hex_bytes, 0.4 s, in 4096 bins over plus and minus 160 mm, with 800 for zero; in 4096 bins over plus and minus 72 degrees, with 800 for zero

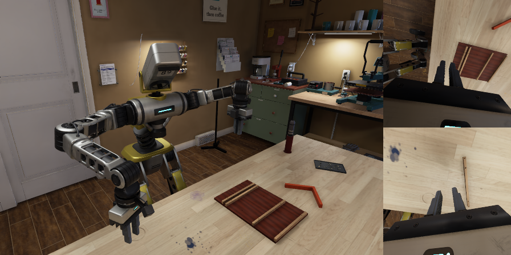R -176 555 546, 0 100 0, -43 0 -90, 25. L 221 422 1045, 0 100 0, 63 0 -78, 11. Base. Camera 679, 0 36 93, 100 0 0

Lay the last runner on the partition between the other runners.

7DB8F592A800800800C5B800800800800800800E58800800800
